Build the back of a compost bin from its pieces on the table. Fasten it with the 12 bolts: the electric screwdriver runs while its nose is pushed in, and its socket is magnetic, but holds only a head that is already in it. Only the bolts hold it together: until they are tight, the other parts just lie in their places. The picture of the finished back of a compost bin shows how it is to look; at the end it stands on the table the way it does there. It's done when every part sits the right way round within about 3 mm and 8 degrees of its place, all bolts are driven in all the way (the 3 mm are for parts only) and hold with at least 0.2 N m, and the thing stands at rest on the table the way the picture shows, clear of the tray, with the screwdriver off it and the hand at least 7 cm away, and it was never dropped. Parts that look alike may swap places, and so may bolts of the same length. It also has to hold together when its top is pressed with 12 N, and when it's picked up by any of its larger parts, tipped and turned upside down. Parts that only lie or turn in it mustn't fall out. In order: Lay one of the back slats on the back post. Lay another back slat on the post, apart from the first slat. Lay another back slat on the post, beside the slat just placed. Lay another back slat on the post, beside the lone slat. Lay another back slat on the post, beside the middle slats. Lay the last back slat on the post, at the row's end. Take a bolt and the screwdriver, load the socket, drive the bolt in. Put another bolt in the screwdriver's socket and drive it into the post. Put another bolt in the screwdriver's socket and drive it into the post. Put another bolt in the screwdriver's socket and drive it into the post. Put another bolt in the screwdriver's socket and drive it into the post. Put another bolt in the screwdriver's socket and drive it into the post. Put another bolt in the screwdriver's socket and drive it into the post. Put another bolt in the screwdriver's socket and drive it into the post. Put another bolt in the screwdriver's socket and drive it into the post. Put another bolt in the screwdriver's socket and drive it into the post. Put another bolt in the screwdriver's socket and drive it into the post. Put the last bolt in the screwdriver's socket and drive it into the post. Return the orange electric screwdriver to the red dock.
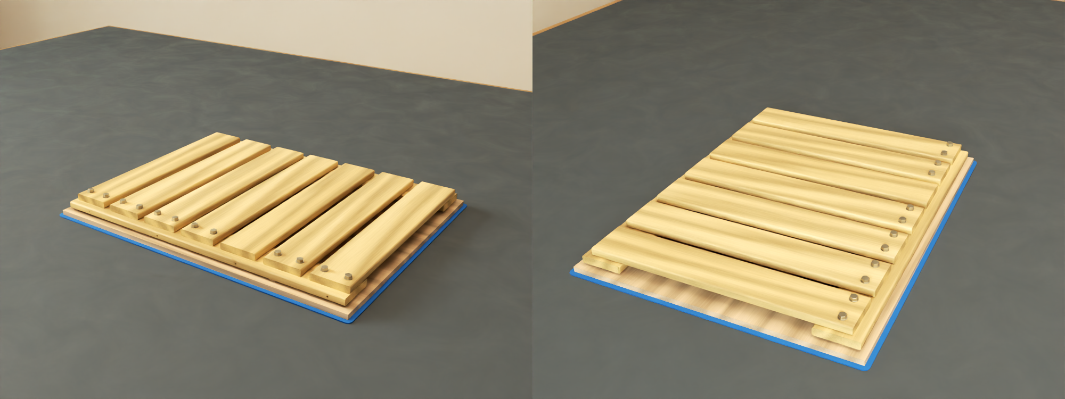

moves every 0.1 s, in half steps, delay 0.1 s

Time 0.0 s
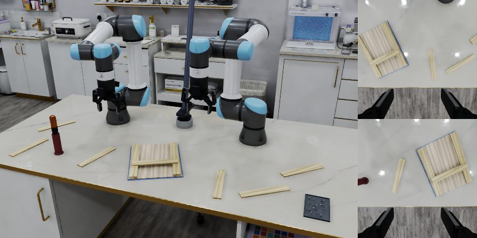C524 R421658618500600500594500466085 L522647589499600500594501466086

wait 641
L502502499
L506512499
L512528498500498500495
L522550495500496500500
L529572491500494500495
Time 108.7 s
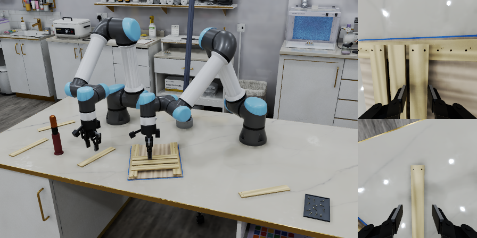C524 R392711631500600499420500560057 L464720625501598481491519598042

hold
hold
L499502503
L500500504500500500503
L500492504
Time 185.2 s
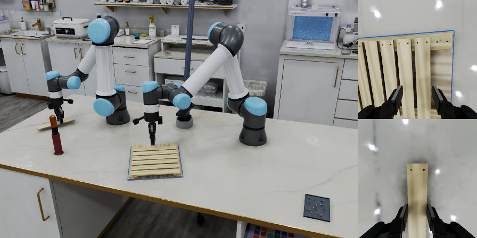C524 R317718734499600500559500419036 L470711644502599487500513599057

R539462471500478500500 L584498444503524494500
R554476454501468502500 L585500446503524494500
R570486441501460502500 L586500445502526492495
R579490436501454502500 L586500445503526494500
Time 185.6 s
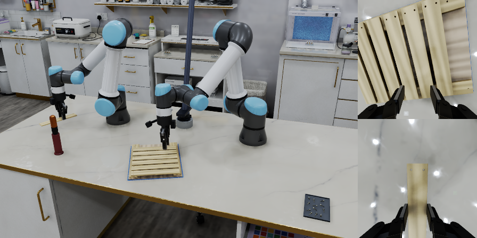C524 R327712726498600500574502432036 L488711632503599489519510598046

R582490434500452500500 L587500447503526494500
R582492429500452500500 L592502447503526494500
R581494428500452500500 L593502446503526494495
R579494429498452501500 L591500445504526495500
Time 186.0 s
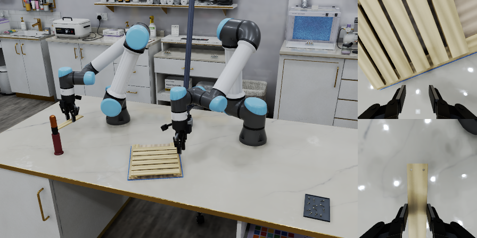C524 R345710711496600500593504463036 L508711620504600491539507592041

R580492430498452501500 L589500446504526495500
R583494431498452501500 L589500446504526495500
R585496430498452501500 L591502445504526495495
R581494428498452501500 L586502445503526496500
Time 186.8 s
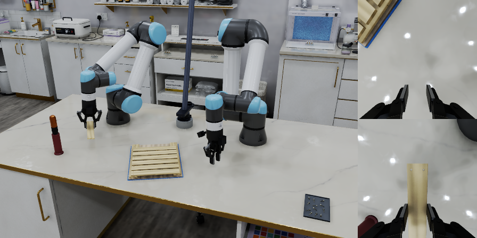C524 R381707682494600497594507534036 L547712596504600495572500569030

R601502467498450501500 L589498442503526498500
R599502472498452501500 L586498445503526498500
R601504471497452499500 L586498445503526498495
R600506470497452499500 L585500444502526499500
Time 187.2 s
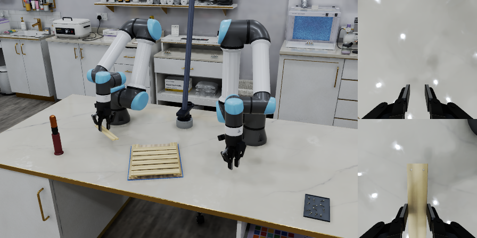C524 R403707675493600493575510566036 L566711584503600497585499553025

R602508469497450499500 L591500441502526499500
R600506470497452499500 L587500443502526499500
R604506470497452499500 L589500442502526499495
R608506468497452499500 L588502444502526499500
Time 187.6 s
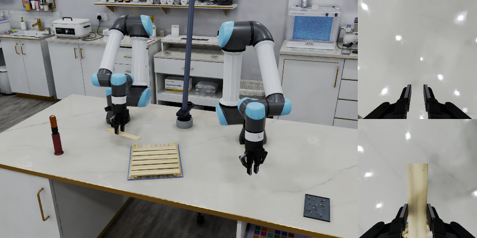C524 R426708669495599490546511588036 L585711571502600498594498535020

R611508468497452499500 L586502445502526499500
R607506470497452499500 L585500444502526499500
R599508472496454497500 L587498443500526500495
R580514476496462497500 L588498444501526502500
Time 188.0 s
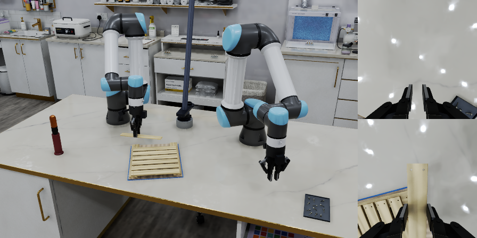C524 R449710663498599488511513599036 L605711559502600500599498516015

R563522481496470497500 L588500444501526502495
R539530488498480497500 L588502444500526500500
R519532494 L586502445498526501500
R507528496499498498500 L581506448498524501500
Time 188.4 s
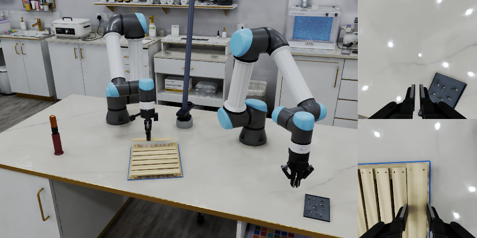C524 R461715659501599486492514599036 L624711547500600500600500496009

R502518499 L567512456500520500500
R500508500 L549518468500514500500
L531520481498510501500
L511518491
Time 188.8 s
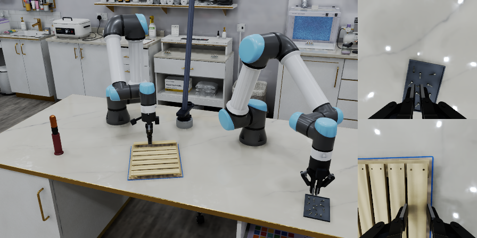C524 R461718659502599486492514599036 L638714538499600500598501482009

L502514499499500498500
L500508500
hold
hold
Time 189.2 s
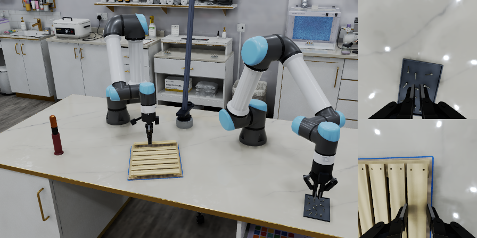C524 R461718659501599486492514599036 L638717537499600500598501481009

hold
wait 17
R500502500
R498504501
R498506501500498500500
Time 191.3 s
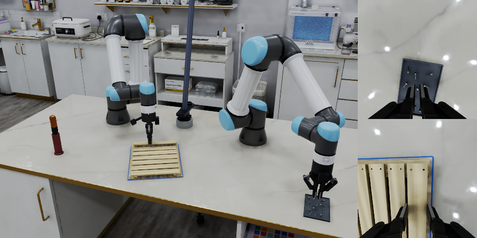C524 R461718659501599486492514599036 L638717537499600499598500481009

R499506503
R499508503
R499508503
R500506500
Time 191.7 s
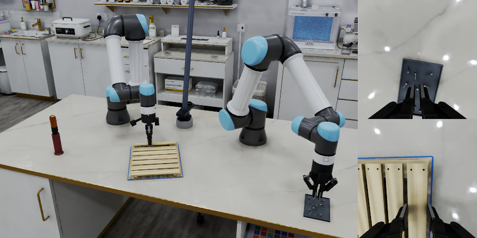C524 R461720660502599486491514599036 L638717537499600499598500481009

R500504500
hold
R498502501500500500515
R498502501500500500505
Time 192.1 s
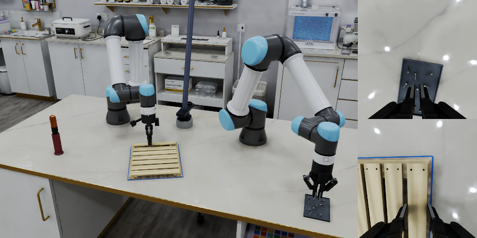C524 R461720660502599486491514599047 L638717537499600499598500481009

hold
R502500499
R501496497
R501496497
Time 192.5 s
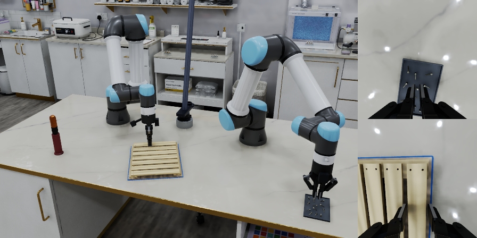C524 R461720660502599486491514599041 L638717537499600499598500481009

R500498496
R500502496
R500502496
R500502496
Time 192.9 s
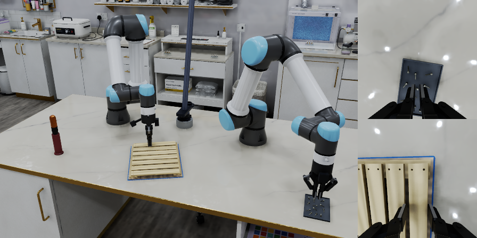C524 R461720659502599486491514599041 L638717537499600499598500481009

R500500496
R501500497
hold
R500500500
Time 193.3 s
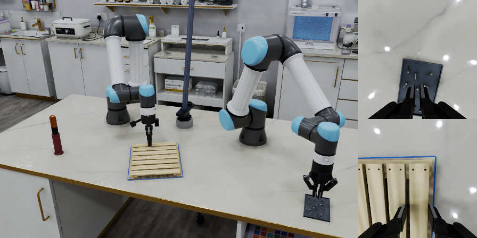C524 R461720658502599486491514599042 L638717537499600499598500481009

R500498504498500501503
R498494505
R499486503500500500511
R499474503
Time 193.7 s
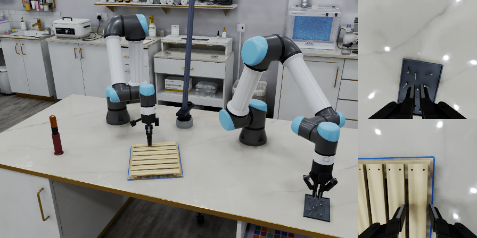C524 R461719659501599486491514599054 L638717537499600499598500481009

R501464502
R501466502500500500503
R500474500
R499484498
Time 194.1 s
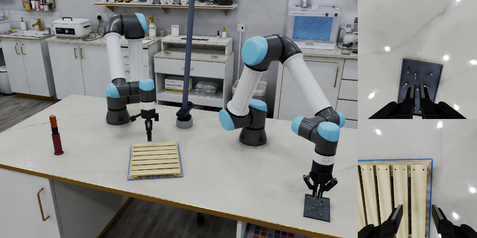C524 R461712659501599485491515598056 L638717537499600499598501481009

hold
R500500500
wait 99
R493496499500504500500 L499504503
R482492501502510499500 L497512506
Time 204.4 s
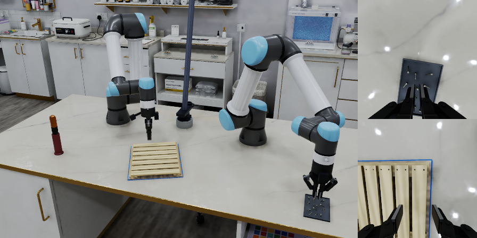C524 R461711659501599486491515599056 L638717537499600499598500481009

R462484498502518499500 L498520508
R443472495502530499500 L498524508
R425464493503540498500 L498522508
R413460491503544498500 L497516504
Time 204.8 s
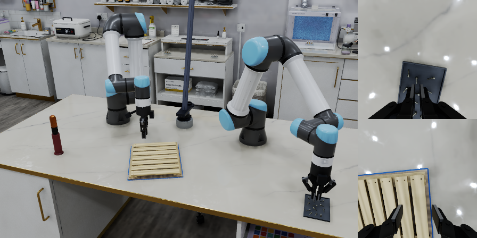C524 R451706659500599487509513599056 L638721539499600500598501481009

R410458490503548498500 L500510500
R410458490503550498500 L500508500
R408458491503550498500 L500506500
R409460493503550498500 L500504500
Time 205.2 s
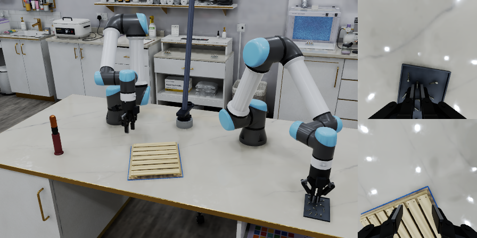C524 R431697657499599489544511589056 L638724540499600500598501481009

R411460492503550498500
R411460488503550498500 L500502500
R408458487504550500500 L500504500
R405458489504550500500
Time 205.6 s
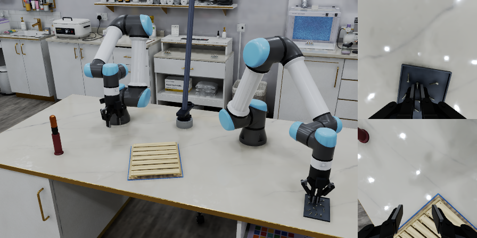C524 R411689654498600491574507567056 L638724539499600499598500481009

R407458490503548498500
R407458490503548498500
R407456490503550498500
R405454489502550499500
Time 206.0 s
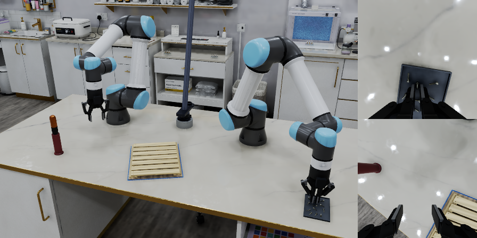C524 R391679652498600494593504535056 L638724539500600500598500481009

R406456491502550499500
R408460494503548498500
R408460494503548498500
R407460492503550498500
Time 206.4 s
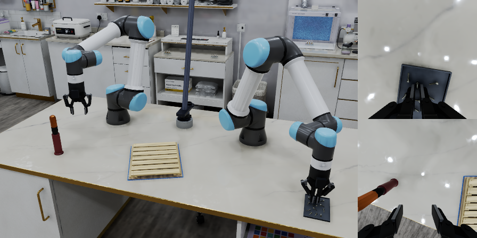C524 R370670651498600496600502498056 L638724539500600500598500481009

R409460489503548498500
R412460485503548498500
R421468489502542499500
R439482493502532499503
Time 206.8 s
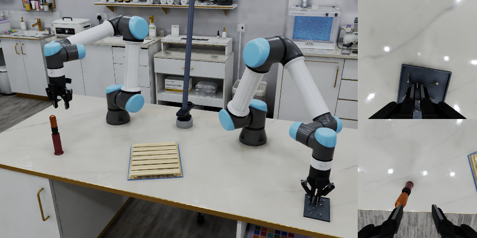C524 R351661648500600499593500462056 L638724539500600500598500481009

R459494496503522501500
R477504496501512502497
R490504499
R497502499500502500500
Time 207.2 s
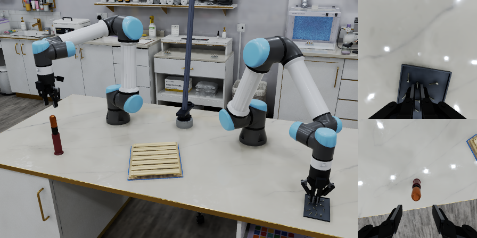C524 R343660647500600500586500449055 L638724539500600500598500481009

hold
hold
hold
hold
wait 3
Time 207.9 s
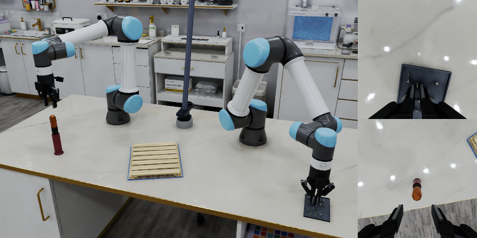C524 R343660647500600500586500449055 L638724539500600500598500481009

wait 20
R500502500
R500508500500506500500 L503504498
R500516500500514500500 L506502499
R499532503500526500500 L505502502
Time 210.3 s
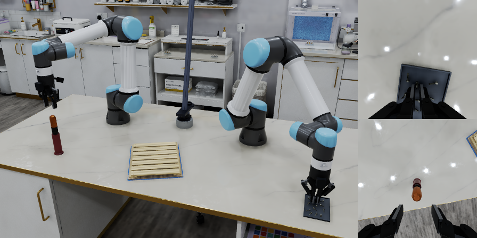C524 R342662647500600500583500445055 L638724539499600500598501481008

R499546503500534500500 L502502503
R501558502500532500500 L503502505
R501562502500524500500 L503502505
R501566502
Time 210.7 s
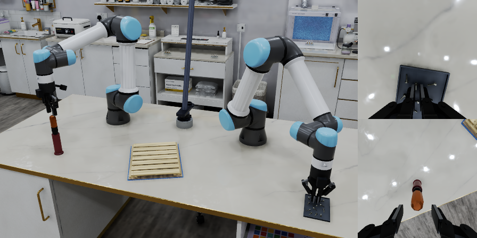C524 R342674648500600500569500427055 L639724540499600499598500481009

R500560500498504501500 L499504503
R500548500
R501538502 L498504501500500500495
R501526502
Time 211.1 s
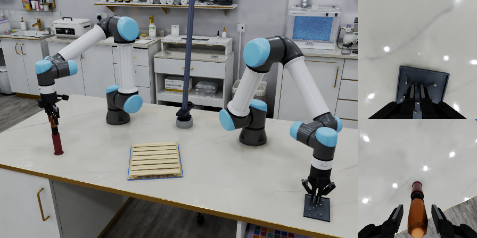C524 R343685648500600500567499426055 L639724540500600499598500481002

R500514500 L500504500501500502494
L500498500
R500502500 L500498500500500500500
L500504500
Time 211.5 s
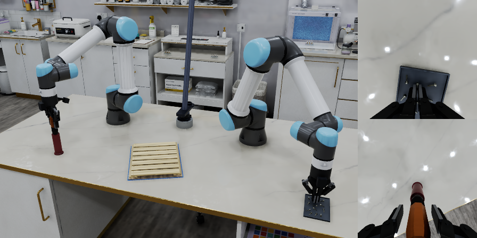C524 R342687648500600499567499426055 L639724540499600499598501481003

hold
L500500500
L500496500
L498482501
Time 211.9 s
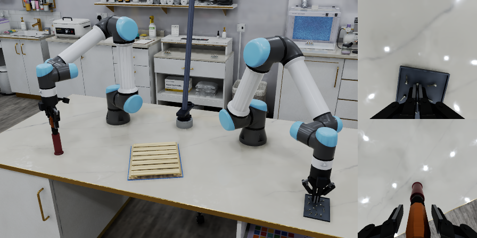C524 R342687648500600499567500426055 L639724540499600499598501481003

L497468502
L485458506505498504500
L471454514509496511500
L447462525516492521500
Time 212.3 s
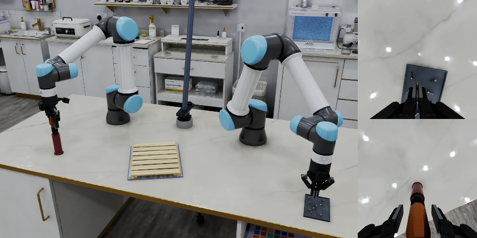C524 R342687648500600499567500426055 L635715542496600502598504482003

L425474537523490529500
L410486543529488532500
L403490544533484534500
L399492549537482534500
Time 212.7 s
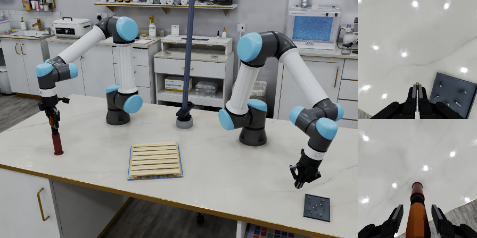C524 R343687648500600499567500426055 L617711551474594519596528495003

L397490550539482533500
L399492549542482530500
L402492550543480529500
L404490549544478526500
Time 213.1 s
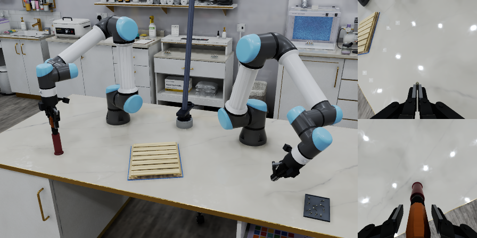C524 R343687648500600499567500426055 L595709561451578540587545519003

L399490549548478524500
L403490547548480521500
L400488546551480518500
L403488544552480515500
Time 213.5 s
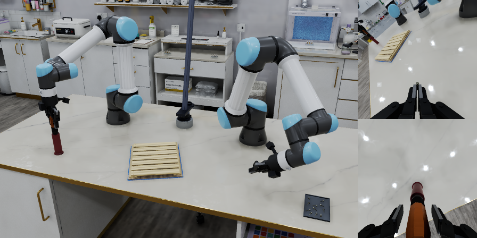C524 R342687648500600499567500426055 L573707572434553554575545548003

L404492546552480512500
L405492543553480509500
L407490543554480507500
L407490543553482505500
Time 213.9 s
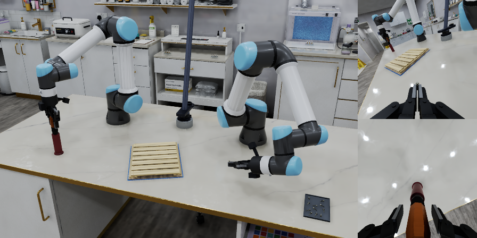C524 R342687648500600499567500426055 L553705581423526559564525573003

L408492544550484504500
L418494541540488503500
L434498537528490501500
L457500526516494500500
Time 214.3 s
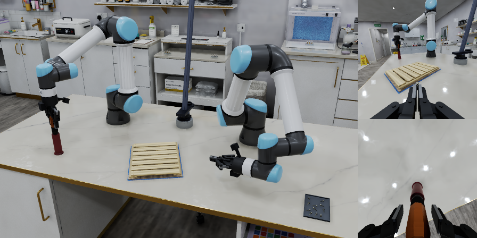C524 R343687648500600499567500426055 L535703590418507557557502582003

L476500515
L490500508
hold
hold
